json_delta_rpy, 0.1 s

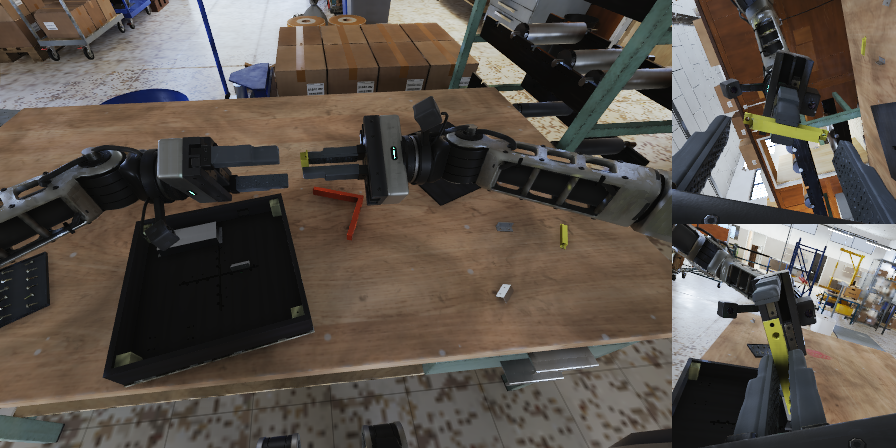R 422 -4 1039, 0 100 0, 87 0 50, 9. L 417 45 1038, 0 -100 0, 50 0 -87, 80. Base. Head -5 50. Camera 117 -7 1277, 64 -6 -77, -10 -100 0

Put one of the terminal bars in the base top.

{"right": {"grip": 0.00}, "left": {"position": {"x": 0.3, "y": -2.0, "z": 0.0}}}
